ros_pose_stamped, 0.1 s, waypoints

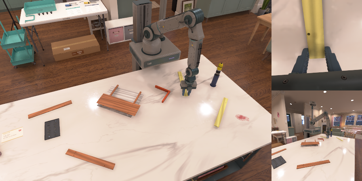R 450 124 24, 0 -1 -100, 37 93 -1, 32. Base. Camera 1232 -590 1047, -66 25 -70, 37 93 -1
pose: {position: {x: 0.4497, y: 0.1244, z: 0.0239}, orientation: {x: 0.189, y: 0.982, z: -0.006, w: 0.001}}
gripper: {position: 0.0320}
base: {forward: 0.0000, left: 0.0000, turn_left: 0.000}

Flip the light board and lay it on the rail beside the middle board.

pose: {position: {x: 0.4404, y: 0.1281, z: 0.0839}, orientation: {x: 0.189, y: 0.982, z: -0.005, w: 0.001}}
gripper: {position: 0.0308}
